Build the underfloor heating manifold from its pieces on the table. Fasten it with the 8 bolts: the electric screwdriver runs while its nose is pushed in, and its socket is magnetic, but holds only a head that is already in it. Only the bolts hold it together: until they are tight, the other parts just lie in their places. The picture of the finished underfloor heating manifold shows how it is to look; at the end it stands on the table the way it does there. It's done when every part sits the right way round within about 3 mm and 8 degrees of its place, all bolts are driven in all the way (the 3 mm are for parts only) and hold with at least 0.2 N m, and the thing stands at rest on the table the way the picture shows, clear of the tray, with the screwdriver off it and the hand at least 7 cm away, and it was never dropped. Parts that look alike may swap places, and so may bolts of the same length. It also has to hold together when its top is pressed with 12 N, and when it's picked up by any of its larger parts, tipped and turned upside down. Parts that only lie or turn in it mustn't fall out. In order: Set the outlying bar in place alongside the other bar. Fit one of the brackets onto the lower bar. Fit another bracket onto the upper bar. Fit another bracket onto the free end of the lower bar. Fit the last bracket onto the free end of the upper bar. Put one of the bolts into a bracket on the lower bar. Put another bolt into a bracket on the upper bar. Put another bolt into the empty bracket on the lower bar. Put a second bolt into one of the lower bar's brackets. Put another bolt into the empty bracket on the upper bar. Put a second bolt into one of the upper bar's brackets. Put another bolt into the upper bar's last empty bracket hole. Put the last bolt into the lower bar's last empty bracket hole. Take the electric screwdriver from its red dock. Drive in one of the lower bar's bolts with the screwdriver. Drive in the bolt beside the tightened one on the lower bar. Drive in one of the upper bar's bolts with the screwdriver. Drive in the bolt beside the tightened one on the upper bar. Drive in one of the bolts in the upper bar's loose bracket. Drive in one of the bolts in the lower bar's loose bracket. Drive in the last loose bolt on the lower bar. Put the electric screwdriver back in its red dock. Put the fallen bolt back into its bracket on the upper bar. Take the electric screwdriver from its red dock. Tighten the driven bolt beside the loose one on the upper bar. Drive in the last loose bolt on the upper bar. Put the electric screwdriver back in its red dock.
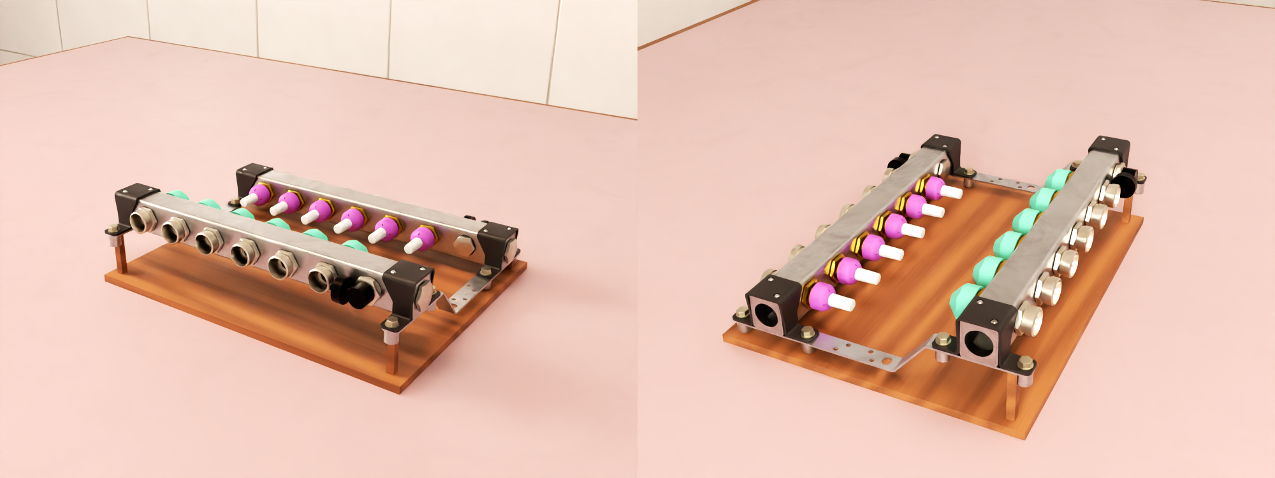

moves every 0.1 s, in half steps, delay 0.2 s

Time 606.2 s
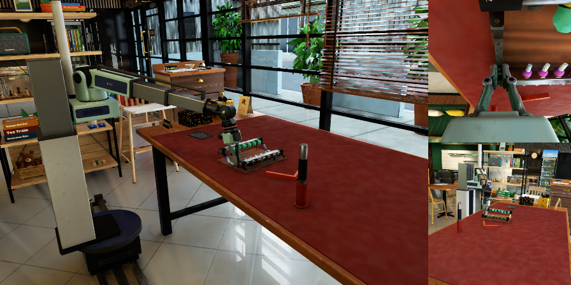C518 R519636605515596478580501559009e489576628

R500504500
R500504500
R500504500
R500504500
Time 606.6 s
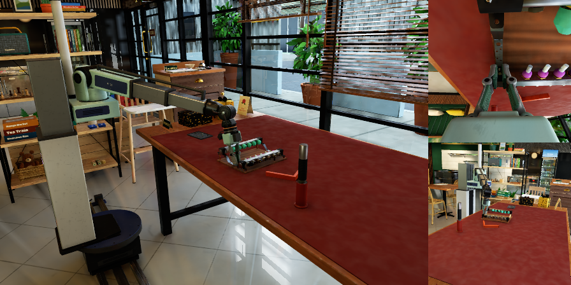C518 R519637605515596478580501559009e489577628

R500504500
R500504500
R500504500
hold
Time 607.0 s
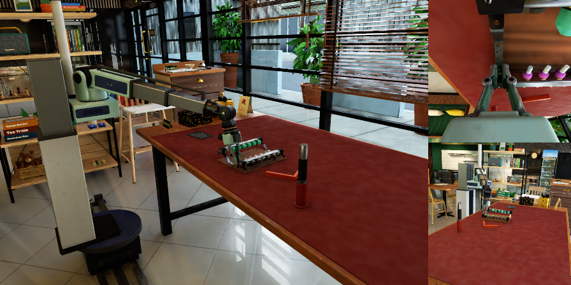C518 R519637605515596478580501559009e489577628

hold
hold
hold
hold
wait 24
